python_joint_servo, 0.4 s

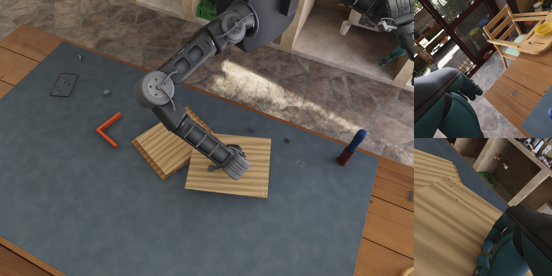R joints 48 90 -86 109 -66 73 53, 245 -416 68, -2 3 -100, -68 74 4, 0, tips 19 38 106, 19 57 108, 7 45 63, -10 43 56. L joints 68 23 -46 113 41 -115 57, 517 73 415, 0 0 -100, -100 0 0, 96, tips 15 12 123, 21 -106 124, 4 -106 125, -13 -107 122. Torso joints 376. Base. Camera 613 -894 1172, -39 38 -84, 70 72 0
right.servo_j([0.831, 1.577, -1.502, 1.904, -1.149, 1.272, 0.923])
right.gripper.move(0.000)
right.move_thumb(0.019, 0.038, 0.106)
right.move_index(0.019, 0.057, 0.108)
right.move_middle(0.007, 0.045, 0.063)
right.move_ring(-0.010, 0.043, 0.056)
left.servo_j([1.180, 0.398, -0.804, 1.980, 0.720, -2.003, 0.999])
left.gripper.move(0.096)
left.move_thumb(0.015, 0.012, 0.123)
left.move_index(0.021, -0.106, 0.124)
left.move_middle(0.004, -0.106, 0.125)
left.move_ring(-0.013, -0.107, 0.122)
torso.move(0.376)
base.move(0.000, 0.000, 0.000)

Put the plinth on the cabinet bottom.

right.servo_j([0.751, 1.717, -1.541, 2.066, -1.280, 1.275, 0.757])
right.move_thumb(0.021, 0.053, 0.097)
right.move_index(0.022, 0.042, 0.096)
right.move_middle(0.007, 0.044, 0.063)
right.move_ring(-0.010, 0.044, 0.056)
